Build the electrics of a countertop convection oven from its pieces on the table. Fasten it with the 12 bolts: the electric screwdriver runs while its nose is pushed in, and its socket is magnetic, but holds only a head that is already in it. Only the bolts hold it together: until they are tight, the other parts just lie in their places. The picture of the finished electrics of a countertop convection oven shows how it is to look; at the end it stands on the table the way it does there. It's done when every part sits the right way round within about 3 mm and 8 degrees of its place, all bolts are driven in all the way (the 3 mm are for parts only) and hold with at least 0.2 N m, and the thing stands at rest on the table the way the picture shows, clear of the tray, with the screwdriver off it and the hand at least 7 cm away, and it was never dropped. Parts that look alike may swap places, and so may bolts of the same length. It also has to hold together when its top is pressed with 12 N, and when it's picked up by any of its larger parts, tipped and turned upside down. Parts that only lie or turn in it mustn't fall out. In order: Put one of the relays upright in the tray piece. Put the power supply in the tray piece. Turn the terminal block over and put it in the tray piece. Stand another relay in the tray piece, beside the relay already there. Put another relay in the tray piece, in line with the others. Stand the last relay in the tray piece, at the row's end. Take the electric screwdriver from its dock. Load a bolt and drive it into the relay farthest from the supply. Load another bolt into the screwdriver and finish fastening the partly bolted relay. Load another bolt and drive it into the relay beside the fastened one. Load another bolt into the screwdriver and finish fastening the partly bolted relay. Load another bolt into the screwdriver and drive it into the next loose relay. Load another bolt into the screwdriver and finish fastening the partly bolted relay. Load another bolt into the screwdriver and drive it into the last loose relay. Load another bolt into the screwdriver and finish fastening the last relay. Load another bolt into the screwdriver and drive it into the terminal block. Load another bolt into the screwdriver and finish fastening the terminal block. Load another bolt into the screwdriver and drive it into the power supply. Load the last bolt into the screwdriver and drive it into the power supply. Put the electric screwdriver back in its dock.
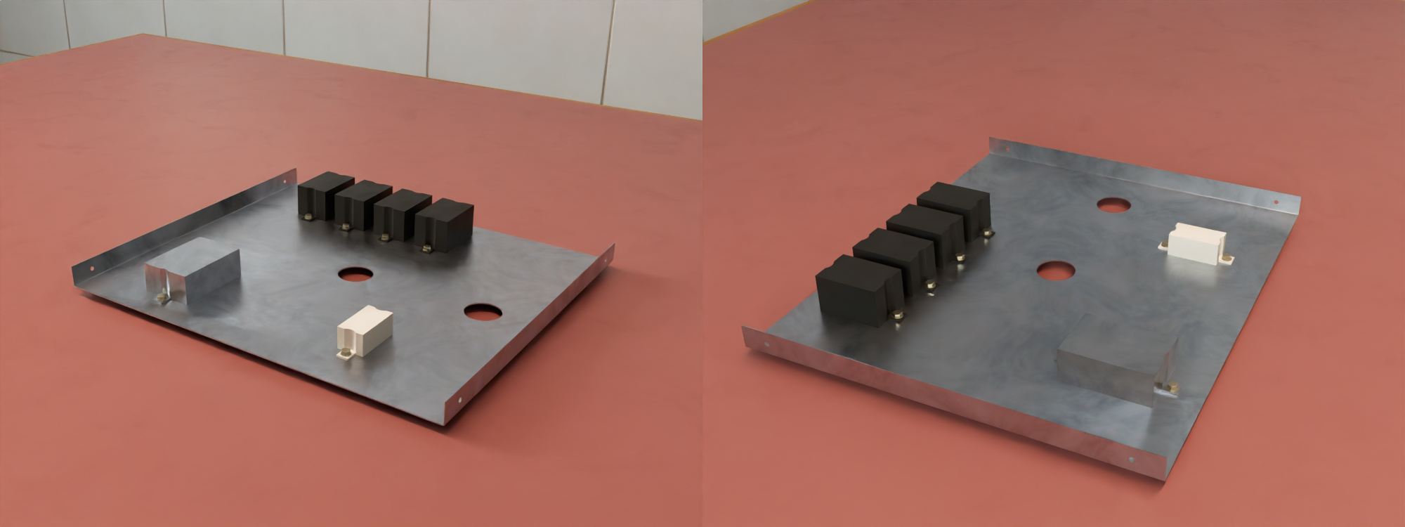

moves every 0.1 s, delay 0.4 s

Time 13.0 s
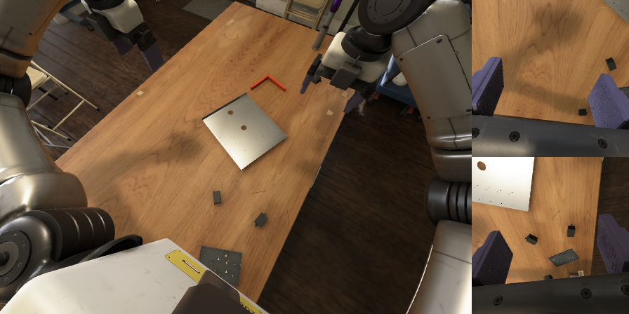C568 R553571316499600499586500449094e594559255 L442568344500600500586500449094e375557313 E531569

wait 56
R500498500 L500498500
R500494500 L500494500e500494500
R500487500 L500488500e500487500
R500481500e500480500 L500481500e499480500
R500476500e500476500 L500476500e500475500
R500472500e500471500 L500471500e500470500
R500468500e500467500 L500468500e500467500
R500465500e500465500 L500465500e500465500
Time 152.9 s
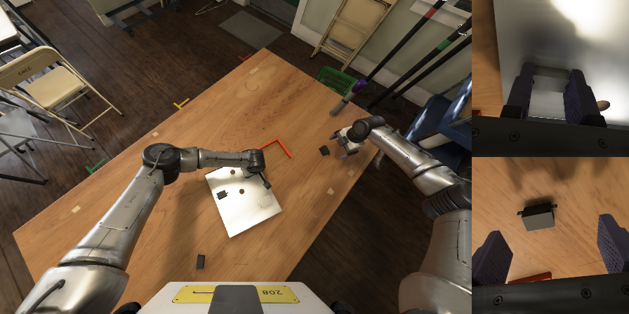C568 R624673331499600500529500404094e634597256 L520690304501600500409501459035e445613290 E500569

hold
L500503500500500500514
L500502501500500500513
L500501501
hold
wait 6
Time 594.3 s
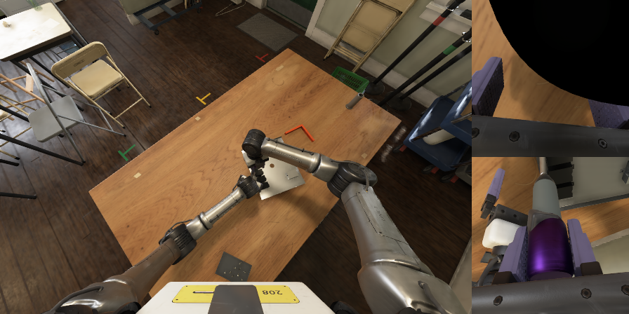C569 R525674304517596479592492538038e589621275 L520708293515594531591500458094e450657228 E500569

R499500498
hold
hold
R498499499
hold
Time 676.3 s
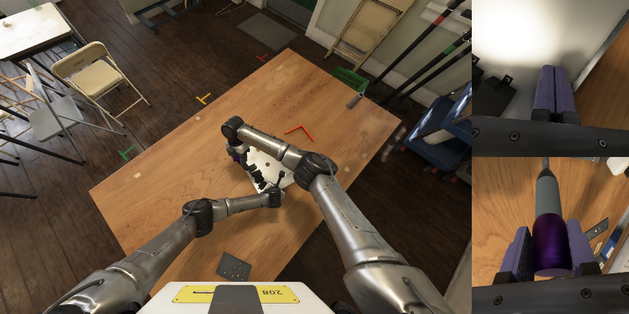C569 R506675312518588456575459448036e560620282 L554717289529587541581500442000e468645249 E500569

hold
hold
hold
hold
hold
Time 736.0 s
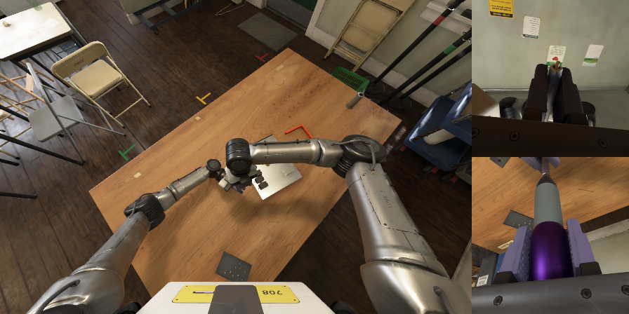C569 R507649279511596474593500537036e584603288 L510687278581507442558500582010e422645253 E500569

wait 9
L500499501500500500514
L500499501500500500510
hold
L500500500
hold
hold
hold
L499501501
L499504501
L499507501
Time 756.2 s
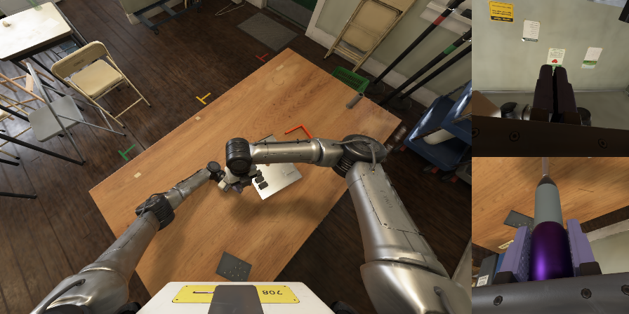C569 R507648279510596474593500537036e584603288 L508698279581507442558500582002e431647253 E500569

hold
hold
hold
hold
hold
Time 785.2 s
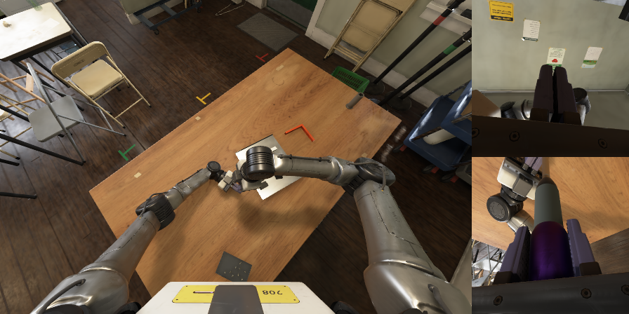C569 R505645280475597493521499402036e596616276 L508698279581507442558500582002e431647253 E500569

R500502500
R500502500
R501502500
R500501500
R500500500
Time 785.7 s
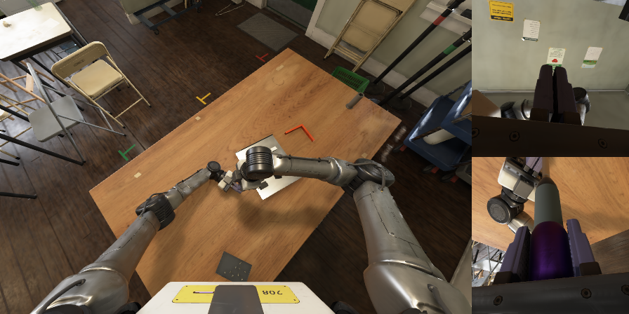C569 R505647280475597493521499402036e596616275 L508698279581507442558500582002e431647253 E500569

hold
hold
hold
hold
hold
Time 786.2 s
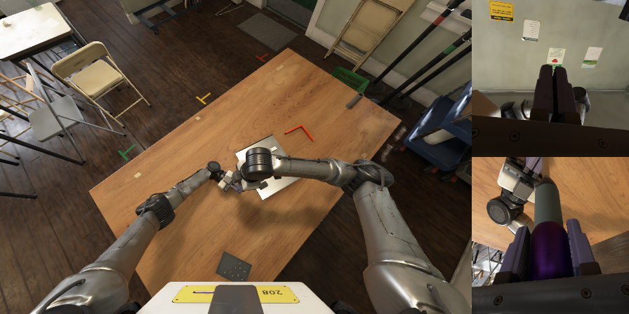C569 R505648280475597493521499402036e596617275 L508698279581507442558500582002e431647253 E500569

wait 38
R500500501
hold
R499500501
hold
hold
hold
hold
hold
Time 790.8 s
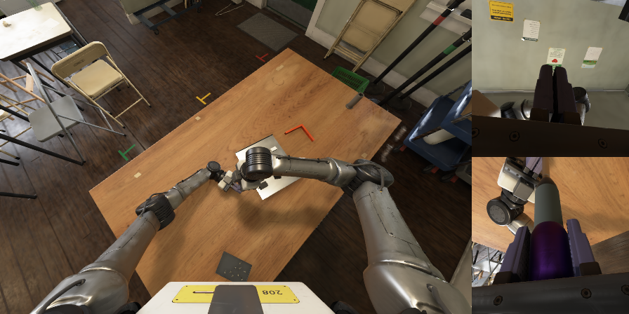C569 R505648280475597493521498402036e596617275 L508698279581507442558500582002e431647253 E500569

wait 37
R500500500
hold
R500500499501497501500
R500499500501493500500
R500499500500485500500
R500500499500476500500
R501500498501469501500
R502499497501465501500e496487511
R502499498500463500500 Le498499503
R502499498500462500500
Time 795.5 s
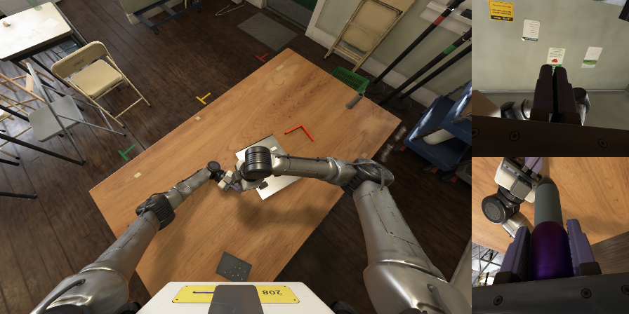C569 R505648280476597489536498407036e596615277 L508698279581507442558500582002e431647253 E500569

R502499499500462500500
R502500499500462500500
R502499499500462500500
R502498500500462500500
R502499500500463500500
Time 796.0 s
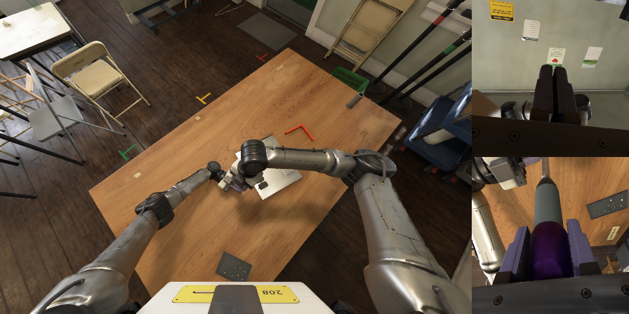C569 R506648279486596477585499447036e592609282 L508698279581507442558500582002e430646254 E500569

R502499500500465500500
R501499501500472500500
R501499502500480500500
R501499502500488500500
hold
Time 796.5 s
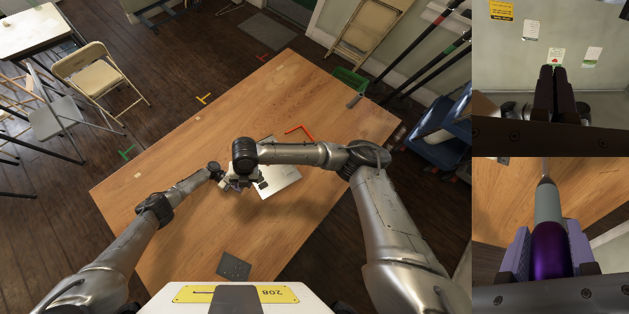C569 R507648279503596473599500512036e586604286 L508698279581507442558500582001e430646254 E500569

hold
hold
hold
hold
hold
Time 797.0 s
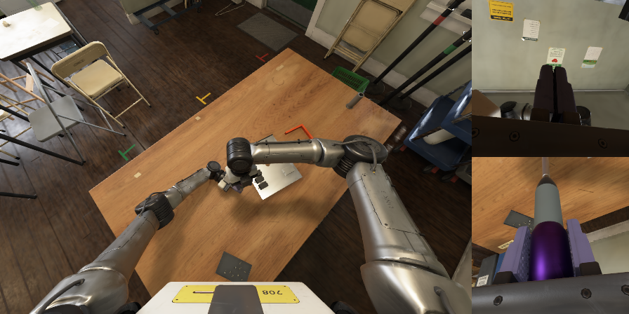C569 R508648279510596474593500537036e584603288 L508698279581507442558500582001e430646254 E500569

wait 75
R500500501 L500500500500500500519
hold
hold
hold
hold
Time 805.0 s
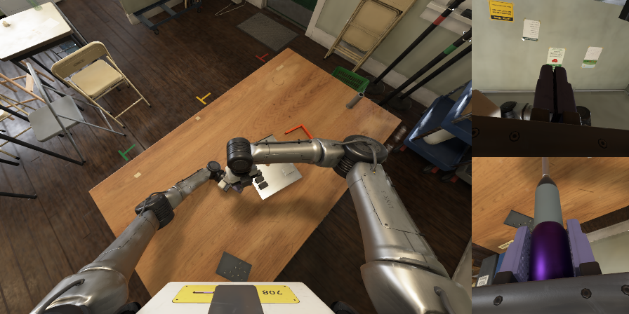C569 R508648279510596474593501537036e584603288 L508698279581507442558500582001e430646254 E500569

R499499500500499500500
hold
L500501500
L500502500
L500503500
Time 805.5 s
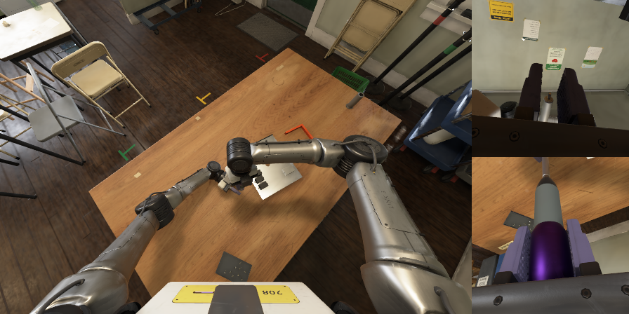C569 R508648279510596475593500537036e584603288 L508698279581507442558500582020e430646254 E500569

L500503501
R500499500
L501501501
hold
hold
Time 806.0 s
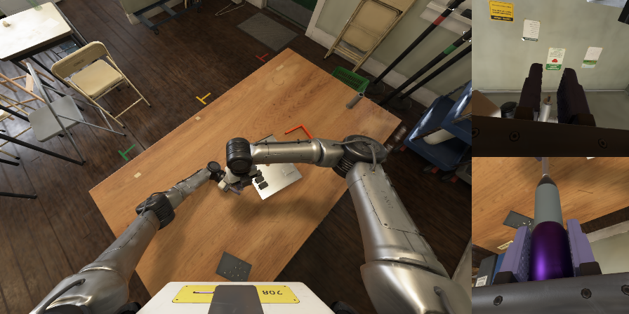C569 R507648279510596475593500538036e584603288 L508699279581507442558500582020e431646254 E500569

hold
hold
hold
hold
hold
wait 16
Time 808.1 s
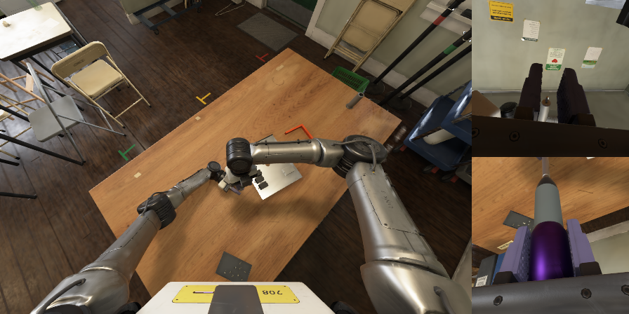C569 R507648279510596475593500538036e584603288 L508699279581507442558500582020e432646254 E500569

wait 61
R502498498
R505497496
R513494492
R521491489
R529488487
R536487486e536488489
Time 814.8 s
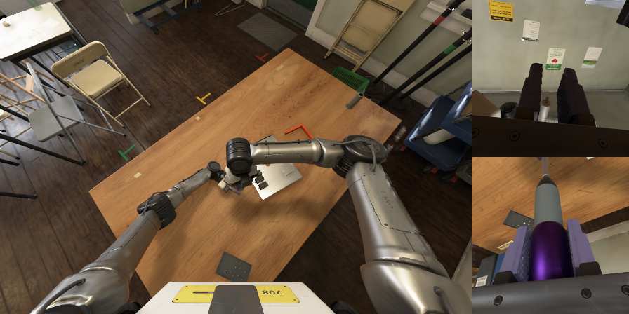C569 R508648279510596475593500538036e585603288 L508699279581507442558500582020e432646254 E500569

R543487487
R548487489
R551488491
R553488491
R554488492
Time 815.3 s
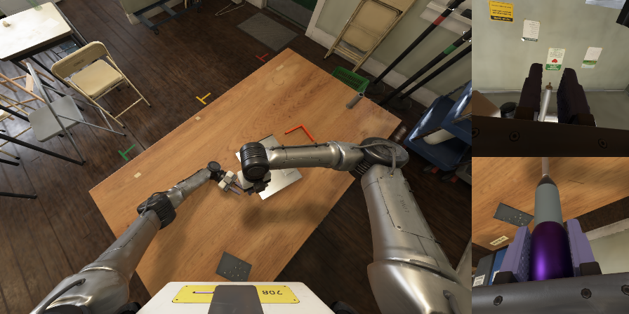C569 R522643273510596475593500538036e601599282 L508699279581507442558500582020e432646254 E500569

R553488493
R551488492
R550488490
R547489489
R543490489 L500500500
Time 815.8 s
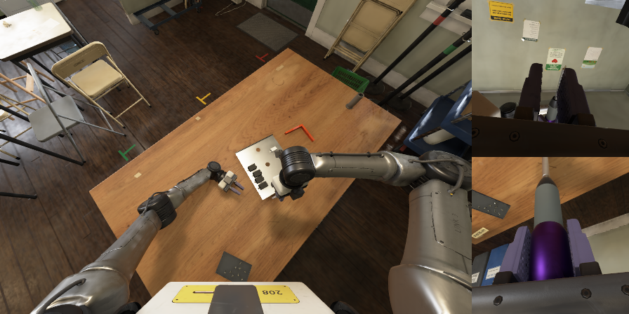C569 R549638268509596475593501538036e627590265 L508700279581507442558500582020e432646254 E500569

R533492492
R522494495
R511497498
R504498500
hold
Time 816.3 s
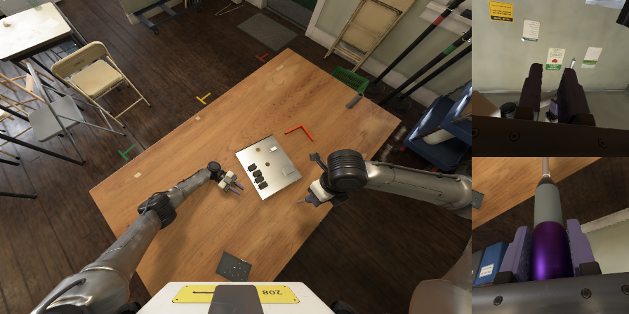C569 R573632263509596475593501537036e645580241 L508700279581507442558500582020e432646254 E500569

hold
L499500501
L496499503
L491499506
L486500510
L485500512501502500500
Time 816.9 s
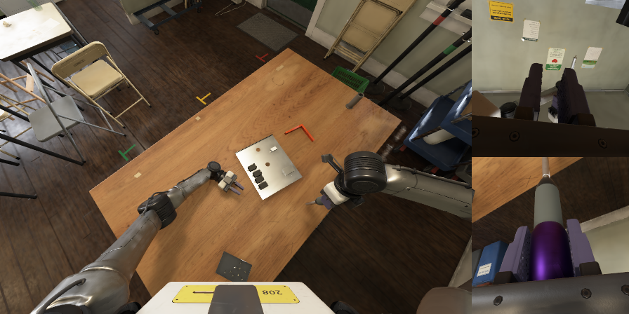C569 R577631262509596475593501538036e646579238 L508700279581507442558500582020e432646254 E500569

L486499513502504501540
L492497512504508503540
L499496511507513506540
L509495509510518509540
L517492507513521511540
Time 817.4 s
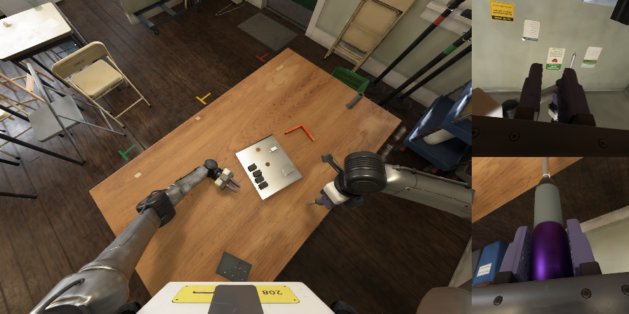C569 R577631262509596475593501537036e646579238 L502699283580507441559500581020e432644257 E500569

R501499500 L520491506516521513500
L520490507518519515500
L520491509520516516500
L520492511522513516500e508479521
L521493511524510515500
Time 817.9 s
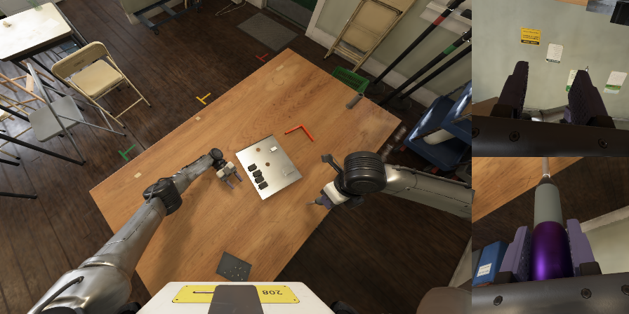C569 R577631262510596475593501537036e646579238 L505697288559529424580498561055e441636269 E500569

L522492511525508514500
L523490511526505513500
L523490512527503513500
L522490512528501512500
L521490512528499510500e513477513
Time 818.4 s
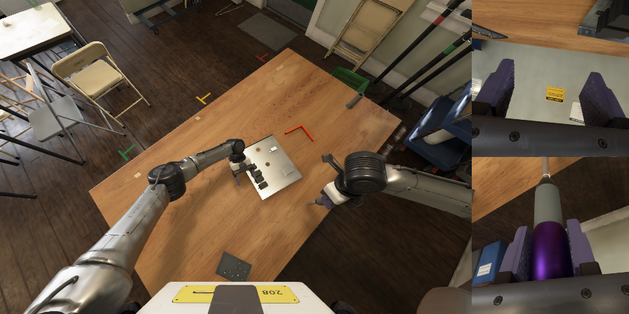C569 R577631262509596475593501537036e646579238 L517692294523573436592504538073e446625279 E500569

L520490511526498508500
L518490511524497507500
L514492509519497505500
L510494506513498503500
L505496503507499501500
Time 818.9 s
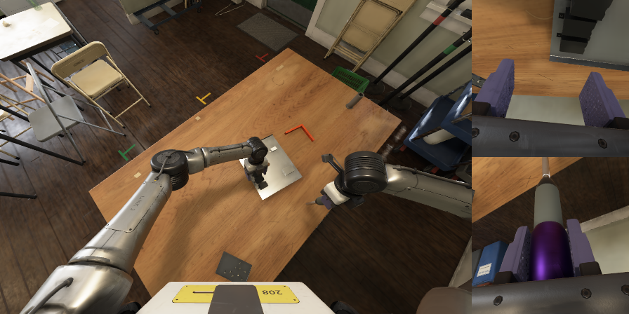C569 R577631262509596475593501537036e646579238 L527687299506597475592504539073e453614285 E500569

hold
L500500501
hold
hold
hold
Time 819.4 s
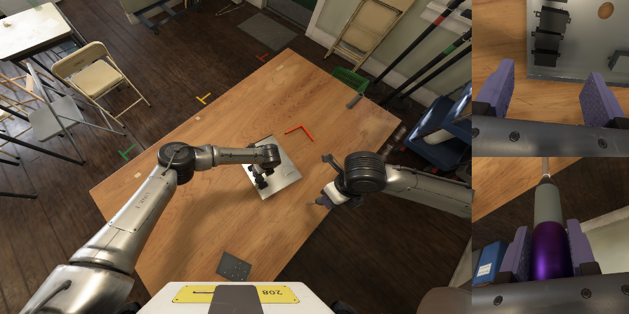C569 R577631262509596475593501537036e646579238 L533684303500600500590500543073e457610287 E500569

hold
R500502500 L500503500
R500509500 L500510500e501509501
R500518500 L500518500e500518502
R500524500e500524500 L500525500e500526502
R500527500e500527500 L500528500e500529501
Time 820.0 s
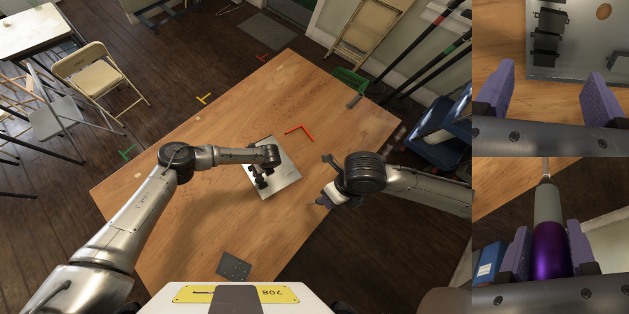C569 R577631262509596475593501537036e646579238 L533684303500600500590500543073e457611286 E500569

R500529501e500530500 L500531500e500532501
R500529500e501530500 L500530500e500531502
R500526500e501527501 L500527500e500529504
R500520500e501521501 L501521500e499523505
R500512501 L501513500e499516505
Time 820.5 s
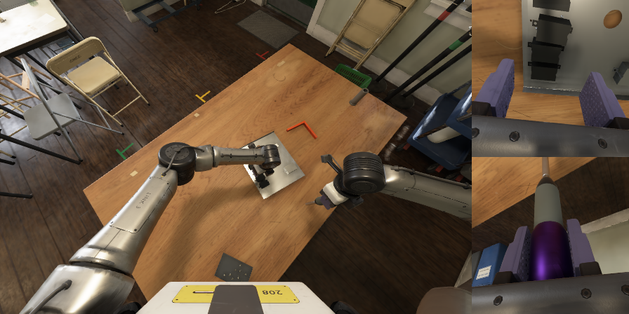C568 R575638258509596475593501537036e643585234 L530691300501600500591500542073e455617283 E500569

R500504501e501505501
hold
hold
hold
hold
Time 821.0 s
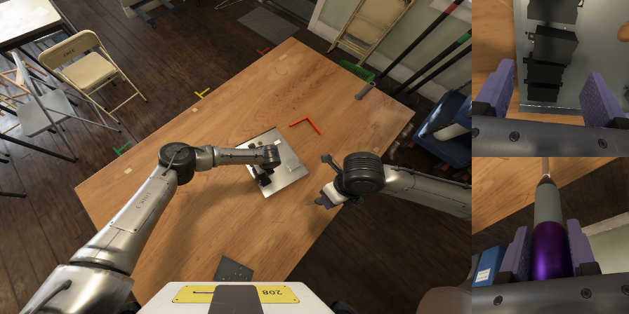C568 R577632265509596475593501538036e646579241 L532685305500600500590500543073e457611289 E500569

hold
hold
hold
hold
hold
hold
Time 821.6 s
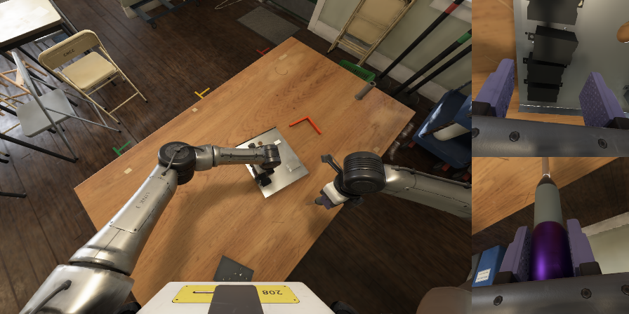C568 R577631265510596475593501538036e646578241 L532684306500600500590500543073e457610289 E500569

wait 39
L500501501500500500494
L499502502
L498505504
L496508507500500501504
L495510508
L496512509500501500500
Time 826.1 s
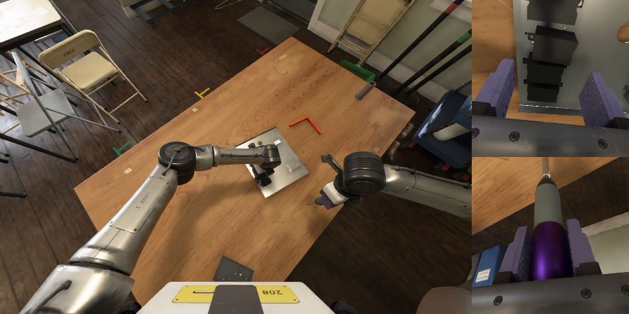C568 R577631265510596475593501538036e646578241 L532684306500600500590500543073e457610289 E500569

L496513508500501500495
L498513505
L499512502
L501511501501500500505
L501509500
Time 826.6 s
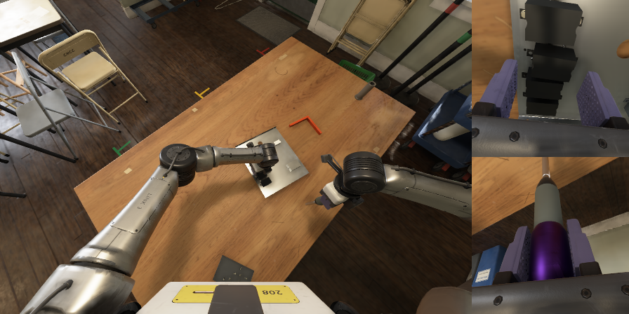C568 R577631265510596475593501538036e646578241 L530690310500600499591501542067e458612288 E500569

L501507500
L501504500
hold
L500500501
L500500501500500500460
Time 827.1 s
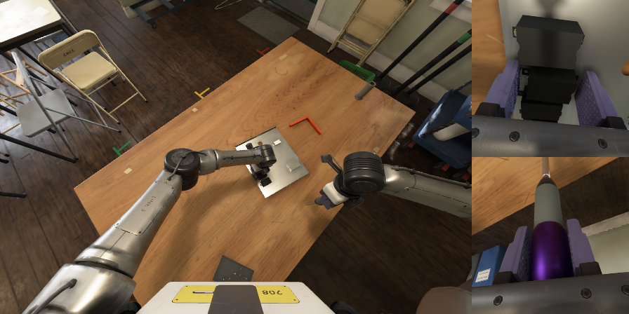C568 R577631265510596475593501538036e646578241 L530695310500600500591500542062e460615285 E500569

L500500500500500500460
L500500500500500500460
L500500500500500500460
L500500500500500500460
L500500500500500500490
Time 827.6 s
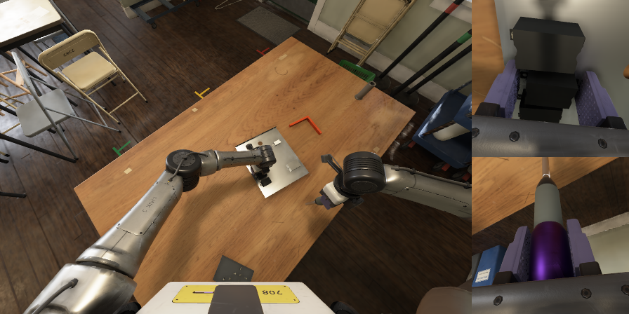C568 R577631265510596475593501538036e646578241 L530696311500600500591500542061e460615285 E500569

L500500500500500500490
L500500500500500500490
hold
hold
hold
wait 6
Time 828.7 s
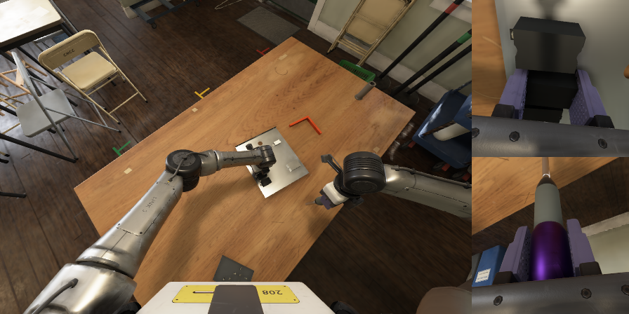C568 R577631265510596475593501538036e646578241 L530696310500600500591500542044e460615285 E500569

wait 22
L500497500
L500491500
L499486501
L499482502500499500500e494489508
L498483502499497500500
L495487502499495500500
L494493501500494500500
L496497501
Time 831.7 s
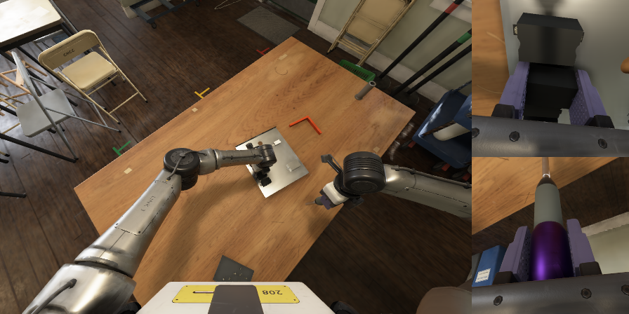C568 R577631265510596475593501538036e646578241 L529691311500600500591500542044e458613287 E500569

hold
R501499500
hold
hold
hold
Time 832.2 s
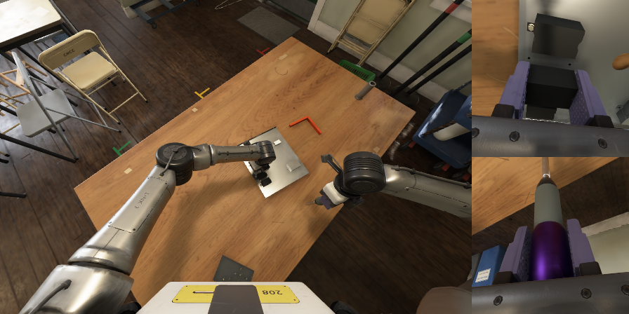C568 R577631265509596475593501538036e646578241 L527687311500600500588500548044e455611289 E500569

hold
hold
hold
hold
hold
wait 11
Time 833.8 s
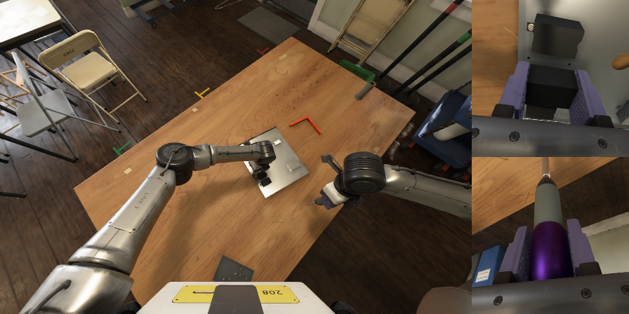C568 R577631265510596475593501538036e646578241 L528687311500600500588500548044e455611289 E500569

hold
hold
hold
hold
hold
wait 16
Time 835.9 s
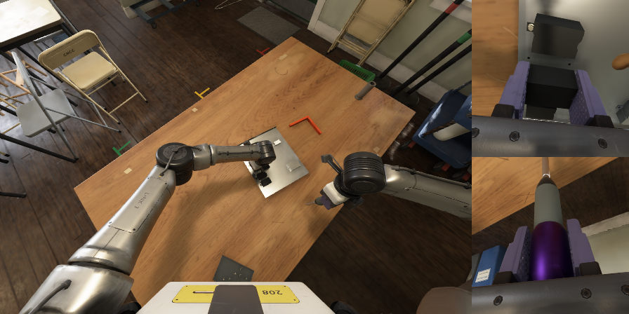C568 R577631265510596475593501538036e646578241 L528687311500600500588500548044e455611289 E500569

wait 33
L500501500
L500504500
L501509499
L501513498
L501516498
L500514500
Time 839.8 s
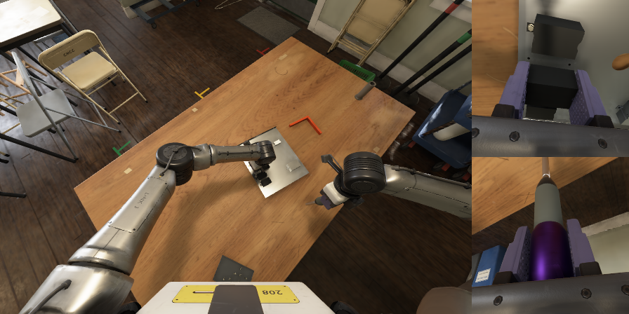C568 R577631265510596475593501538036e646578241 L528688311499600500588500548044e455611289 E500569

L500510500
L500505500
L500502500
L500501501
L500501501
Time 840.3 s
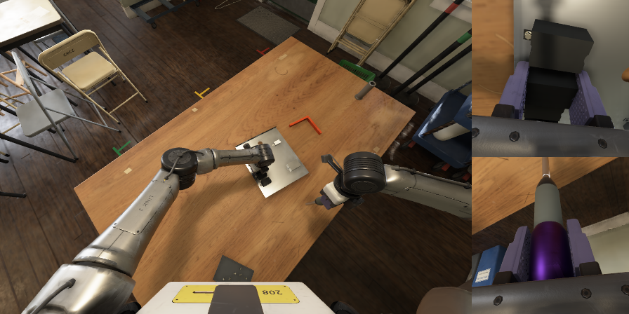C568 R577631265510596475593501538036e646578241 L528694311499600500588500548044e458615286 E500569

L500502500
hold
L500502500
L500502500
hold
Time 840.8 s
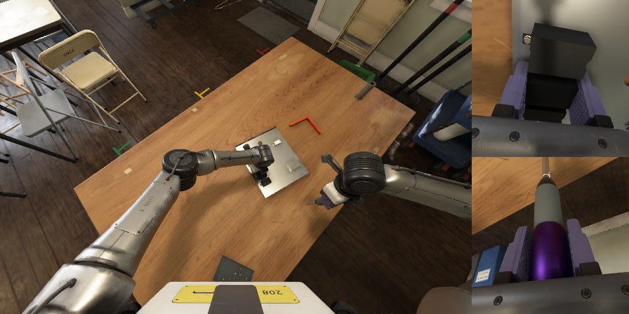C568 R577631265510596475593501538036e646578241 L528695311500600500588500548044e458616286 E500569

L500502499
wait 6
L500502499500500500514
L500501499500500500512
L500500500
hold
hold
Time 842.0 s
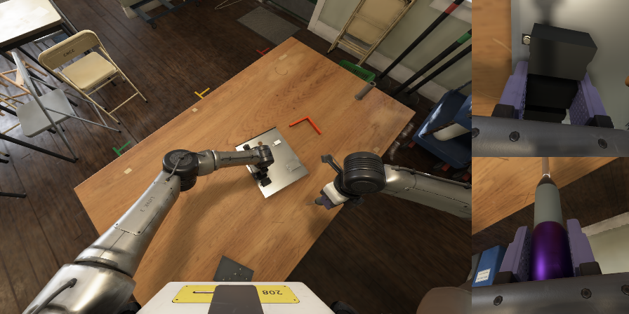C568 R577631265510596475593501538036e646578241 L528696311500600500588500548044e458616285 E500569

hold
hold
hold
hold
hold
hold
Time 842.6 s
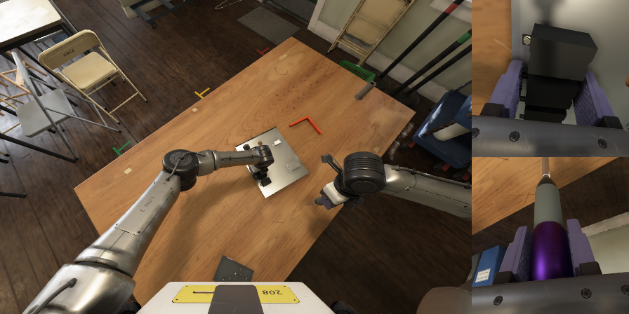C568 R577631265510596475593501538036e646578241 L528696311500600500588500548056e458616286 E500569

hold
hold
hold
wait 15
R500498500 L500499500
R500494500 L500495500e501492501
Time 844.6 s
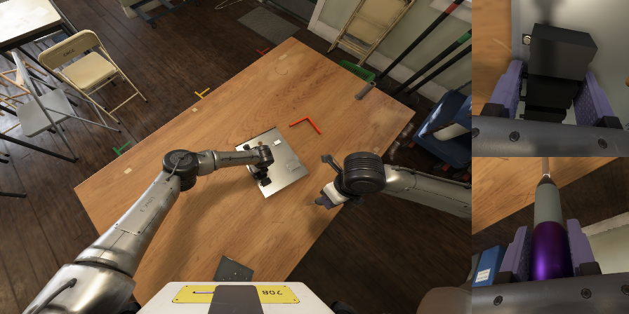C568 R577631265510596475593501538036e646578241 L528696311499600500588500548056e458616286 E500569

R500486501e500487500 L500487500e501484501
R500478501e500479500 L501478501e501477501
R500473501e500473500 L501473501e500474500
R500470500e500469500 L500471500e500470500
R500469500e500468499 L500470500e500469499
R500470500e500471499 L500472500e501470497
